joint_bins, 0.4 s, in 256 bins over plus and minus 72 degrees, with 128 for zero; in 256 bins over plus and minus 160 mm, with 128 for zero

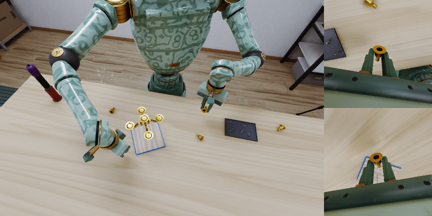R joints 83 47 -87 71 -114 96 42, 550 -323 67, -11 18 -98, -75 -66 -3, 20. L joints 57 22 -59 108 101 -132 -112, 450 71 88, 7 -8 -99, -75 -66 0, 19. Torso joints 280. Base. Camera 812 -222 690, -56 13 -82, 22 98 0

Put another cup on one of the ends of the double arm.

132 137 127 132 129 133 121 40 128 128 128 128 128 128 128 39 128 128 128 128
